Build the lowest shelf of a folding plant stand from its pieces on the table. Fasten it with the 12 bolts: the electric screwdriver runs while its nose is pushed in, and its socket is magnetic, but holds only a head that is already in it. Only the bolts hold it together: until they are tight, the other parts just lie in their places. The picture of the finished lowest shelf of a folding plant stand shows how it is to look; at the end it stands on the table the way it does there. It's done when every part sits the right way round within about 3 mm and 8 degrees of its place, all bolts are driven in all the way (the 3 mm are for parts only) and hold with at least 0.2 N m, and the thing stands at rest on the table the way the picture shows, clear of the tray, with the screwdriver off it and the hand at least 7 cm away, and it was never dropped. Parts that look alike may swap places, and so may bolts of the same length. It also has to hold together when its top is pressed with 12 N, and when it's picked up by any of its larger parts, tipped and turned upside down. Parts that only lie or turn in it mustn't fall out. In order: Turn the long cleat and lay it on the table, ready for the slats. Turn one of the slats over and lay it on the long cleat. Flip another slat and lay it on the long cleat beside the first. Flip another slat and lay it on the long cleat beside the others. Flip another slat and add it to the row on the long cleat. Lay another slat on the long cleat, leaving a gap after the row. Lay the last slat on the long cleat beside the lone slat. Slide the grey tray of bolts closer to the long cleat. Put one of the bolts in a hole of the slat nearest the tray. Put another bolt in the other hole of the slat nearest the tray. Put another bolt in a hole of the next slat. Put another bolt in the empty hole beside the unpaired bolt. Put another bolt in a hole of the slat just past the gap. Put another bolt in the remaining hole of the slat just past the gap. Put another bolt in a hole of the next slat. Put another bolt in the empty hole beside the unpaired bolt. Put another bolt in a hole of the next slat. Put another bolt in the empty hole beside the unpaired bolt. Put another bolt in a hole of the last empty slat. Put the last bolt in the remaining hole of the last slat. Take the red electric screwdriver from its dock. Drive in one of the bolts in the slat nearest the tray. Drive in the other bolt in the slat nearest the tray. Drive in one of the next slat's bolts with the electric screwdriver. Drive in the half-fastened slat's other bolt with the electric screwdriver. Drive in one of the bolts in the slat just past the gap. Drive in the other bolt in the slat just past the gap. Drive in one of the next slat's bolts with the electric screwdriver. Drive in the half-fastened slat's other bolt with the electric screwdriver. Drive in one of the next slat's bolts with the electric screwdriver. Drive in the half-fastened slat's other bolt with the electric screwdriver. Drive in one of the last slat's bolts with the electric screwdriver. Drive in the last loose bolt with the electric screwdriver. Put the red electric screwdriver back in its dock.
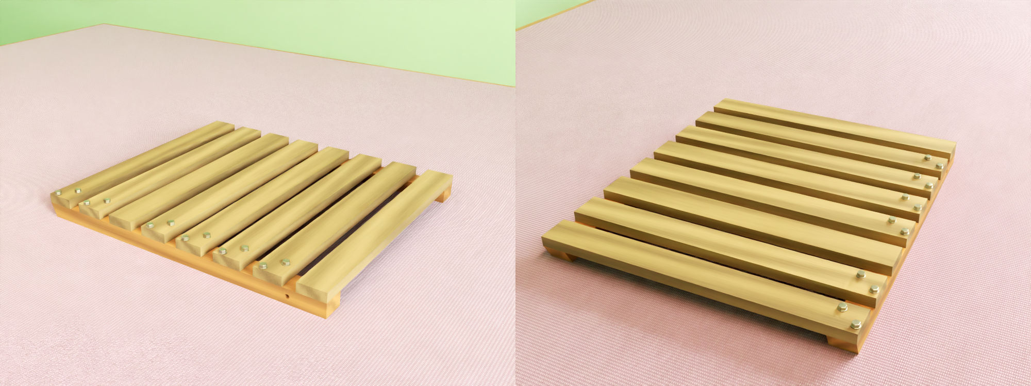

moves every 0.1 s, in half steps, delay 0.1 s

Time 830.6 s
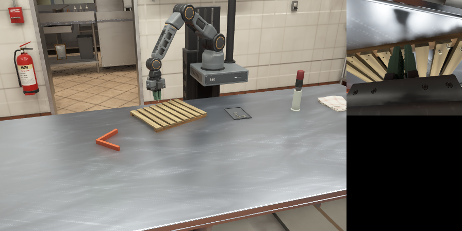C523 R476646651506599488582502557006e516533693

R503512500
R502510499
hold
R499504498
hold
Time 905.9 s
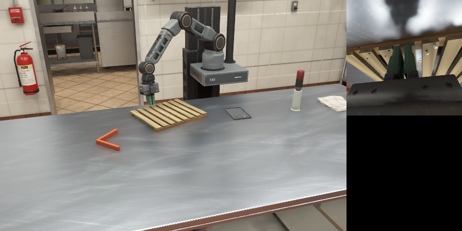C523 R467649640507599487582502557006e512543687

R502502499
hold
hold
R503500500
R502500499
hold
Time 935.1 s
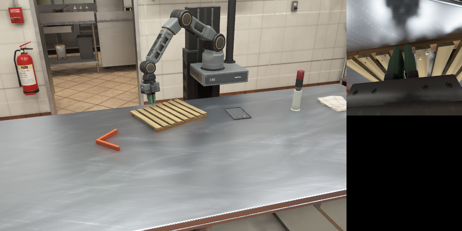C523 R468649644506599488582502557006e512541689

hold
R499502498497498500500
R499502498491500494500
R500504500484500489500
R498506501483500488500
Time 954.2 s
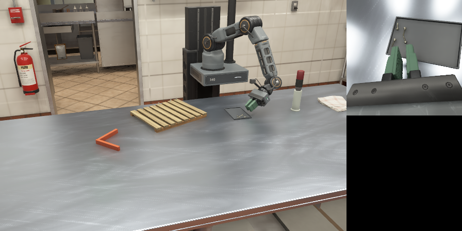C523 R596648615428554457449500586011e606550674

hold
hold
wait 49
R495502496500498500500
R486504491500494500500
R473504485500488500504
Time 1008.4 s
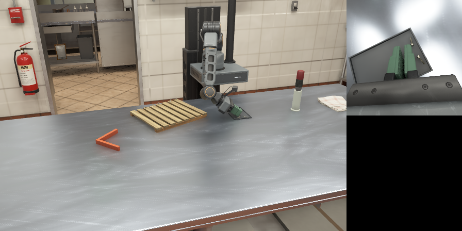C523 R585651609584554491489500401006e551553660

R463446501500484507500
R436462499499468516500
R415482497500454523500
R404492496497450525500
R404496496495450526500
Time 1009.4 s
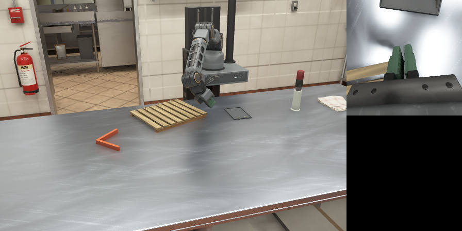C523 R546639609552579533554499416007e542556661

R399502512482450519500
R400504514481450517500
R399504517479450516500
R400502521478448514500
R400500524477448513500
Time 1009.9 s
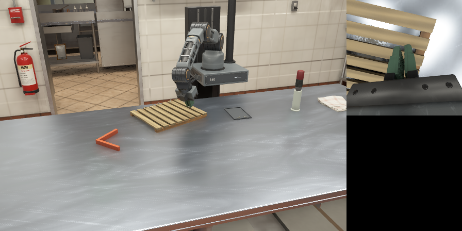C523 R518640612521591535586499449006e536555664

R404502529476450508500
R409504532476450505500
R410504537475450504500
R411504538474450502500
R412504543474450499500
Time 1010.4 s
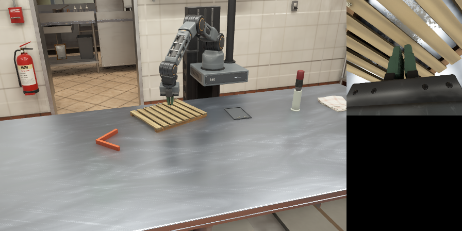C523 R492640620501598519600500494006e528546672

R413502544476450498500
R414500549476450495500
R418500550477452493500
R426504552477454490500
R439510542481460492500
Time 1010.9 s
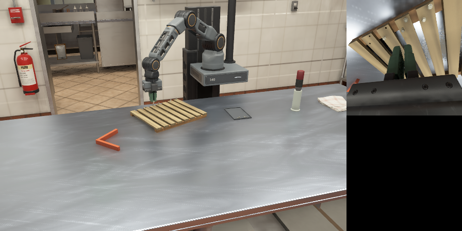C523 R471641631500600498594501535006e517542684

R463524524489474496500
R483528508496488498500
R495524504499496498500
R498512501
R501508502
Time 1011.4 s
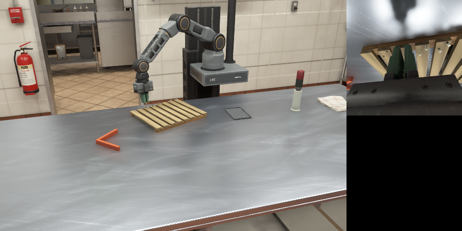C523 R460646638507599488582501557006e509547688

R503506500
hold
hold
hold
hold
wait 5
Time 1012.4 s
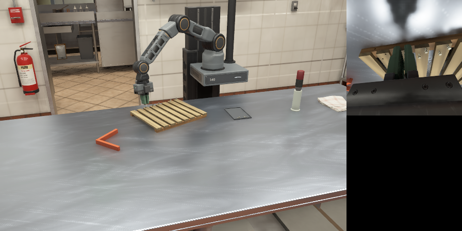C523 R460647639507599488582501557006e509547688

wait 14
R499504498
R499508498
R500508500
R500506500
hold
R499502498
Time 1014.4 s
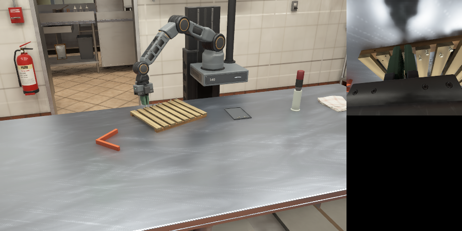C523 R460649638507599488582501557006e509548687

R502504499
R503504500
R502504499
hold
R502502499
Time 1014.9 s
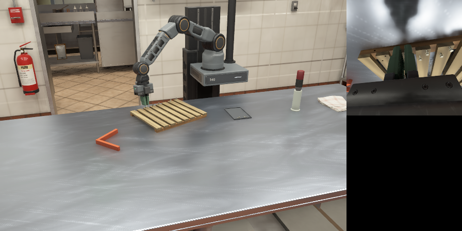C523 R460649638507599488582502557006e509548687

hold
R502500499
hold
hold
R502502499497500500500
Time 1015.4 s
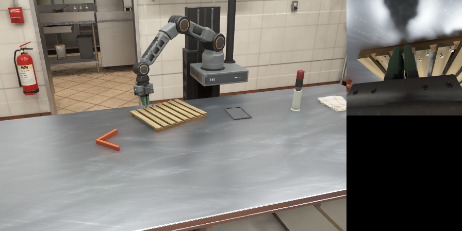C523 R460649638507599488582501557006e509548687

R500502497491500494500
R499504498484500489500
R498504501483498488500
R498504501483500488500
R498502501483500488500
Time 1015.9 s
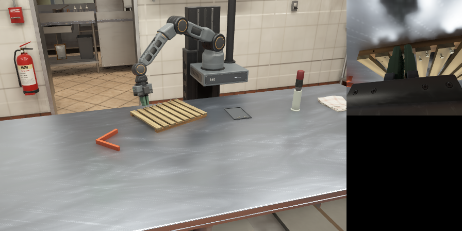C523 R460650638514596478582502557006e507549689

R498502501484500489500
hold
hold
hold
hold
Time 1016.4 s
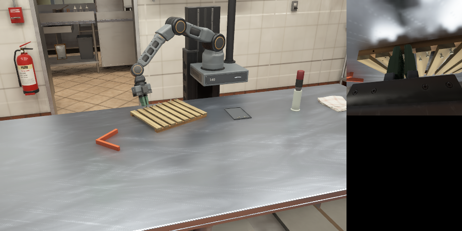C523 R460650638519593470582502557006e505551691

hold
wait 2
R501502502498500497500
R501504502495500496500
R500506500
R502504499
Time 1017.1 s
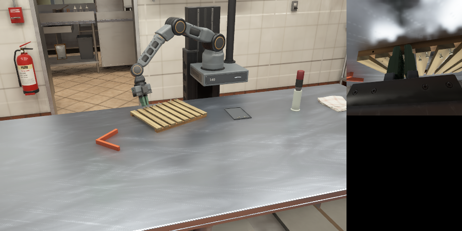C523 R460651638521593468582501557006e504551691

R502502499
R500500500500500500514
R500500500500500500507
hold
hold
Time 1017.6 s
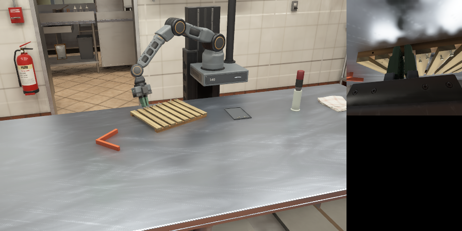C523 R460651638521592468582502557009e504552691

hold
hold
hold
hold
hold
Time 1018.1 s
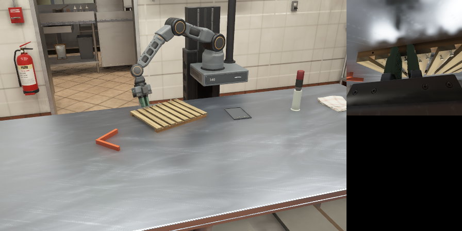C523 R460651638521592468582502557013e504552691

hold
hold
hold
hold
hold
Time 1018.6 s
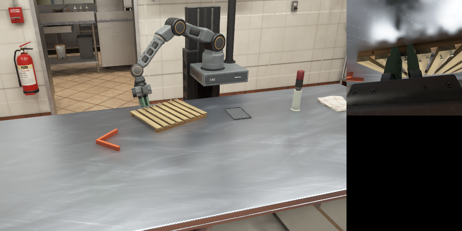C523 R460651638521592468582502557013e504552691

hold
hold
hold
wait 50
R500498500
R500484503
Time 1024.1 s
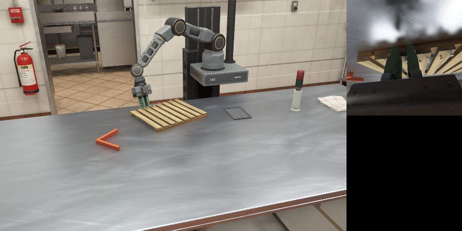C523 R460651638521592468582502557013e504552691

R498468504500502500500
R507458500505510504500
R521458489512520506500
R547470469520532510500
R566486452526542511500
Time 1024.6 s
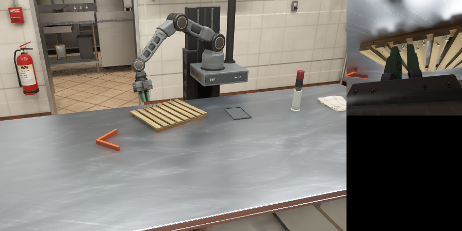C523 R461643638516594470586501550013e508544692

R577494443529548511500
R579494445530548510500
R579496452529548505500
R578496458530548502503
R581496458530548500500
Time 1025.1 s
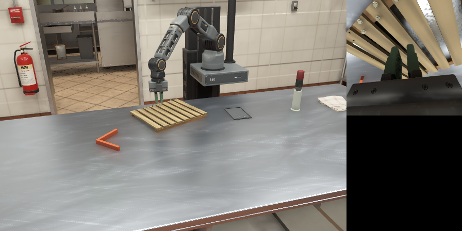C523 R482641624500600491599501512013e523538681

R587494459530548497500
R592496465531548494500
R592496469530548492496
R594498471529548488500
R594498471527548487495
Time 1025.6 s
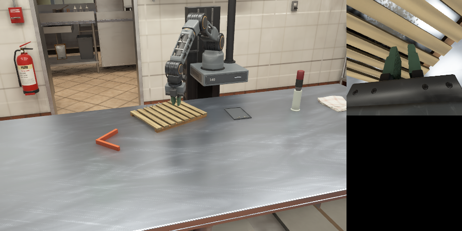C523 R505639614506598518595501468016e534545670

R595498475526548485505
R597496479524548482500
R599498482523548477500
R602502485522548476500
R600504486519548475500
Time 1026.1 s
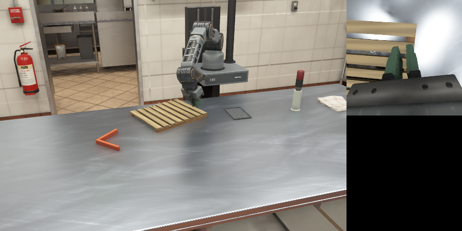C523 R532639608532589533572500430011e540555662

R600506486515548473500
R598508490514548472500
R598512496512550470500
R597512499508550468500
R597512499506548468500
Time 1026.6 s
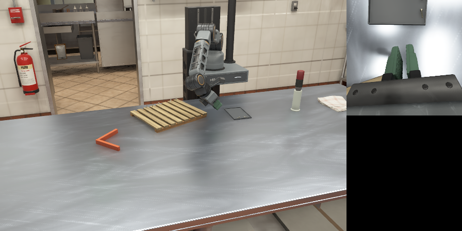C523 R559641606565572524534501406011e545556660

R590514499502546470500
R576520500501542474500
R544526499499526486500
R514530499
R500518500499504498500
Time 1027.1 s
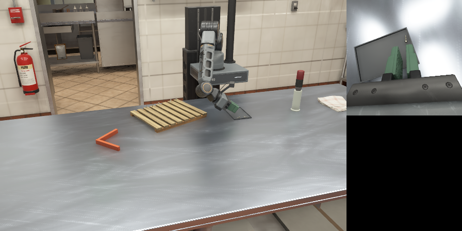C523 R580645606584554499499500400011e549554660

R498506501
hold
hold
hold
R500500500
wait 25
R510502500
R524502499
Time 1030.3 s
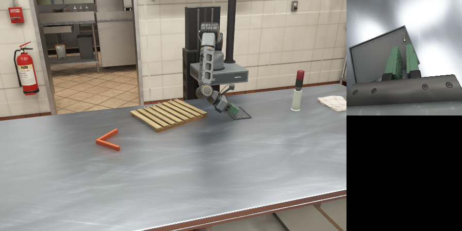C523 R580648606584554498497500400011e549556660

R540502500
R548502501
R546502500
R536504500
R522508499
